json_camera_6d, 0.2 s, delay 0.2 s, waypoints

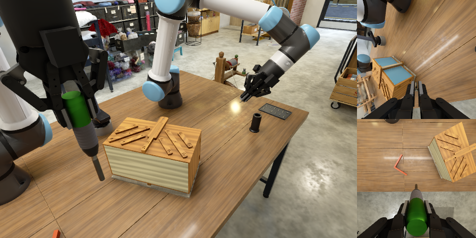R -157 -16 309, 3 82 58, 69 -43 58, 31. L 268 -92 795, -61 68 42, 79 47 39, 6. Camera 619, -3 -82 -57
{"right": {"position": [-0.157, -0.016, 0.309], "rotation": [-0.720, -0.385, 0.578, 0.694, -0.431, 0.577], "gripper": 0.031}, "left": {"position": [0.268, -0.092, 0.795], "rotation": [-0.072, -0.566, 0.821, 0.793, 0.467, 0.391], "gripper": 0.006}}

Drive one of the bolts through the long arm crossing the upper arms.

{"right": {"position": [-0.157, -0.017, 0.308], "rotation": [-0.719, -0.381, 0.581, 0.695, -0.429, 0.578], "gripper": 0.021}, "left": {"position": [0.208, -0.065, 0.741], "rotation": [0.316, -0.372, 0.873, 0.774, 0.633, -0.011], "gripper": 0.000}}
